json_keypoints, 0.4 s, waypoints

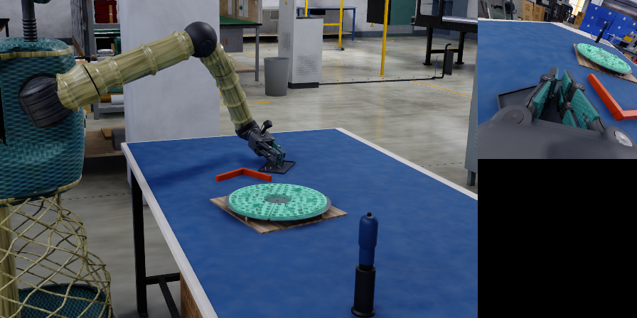R 845 -200 41, 17 -95 -27, -98 -17 0, 10. Base. Camera -30 -2162 646, 33 90 -27, 94 -35 0
{"arm": {"points": [824.6, -85.7, 72.4, 859.4, -197.0, 40.5, 829.8, -202.2, 40.6]}, "base": [0.0, 0.0, 0.000]}

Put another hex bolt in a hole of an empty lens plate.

{"arm": {"points": [825.5, -84.9, 62.0, 860.0, -196.4, 30.1, 830.3, -201.5, 30.2]}, "base": [0.0, 0.1, 0.000]}
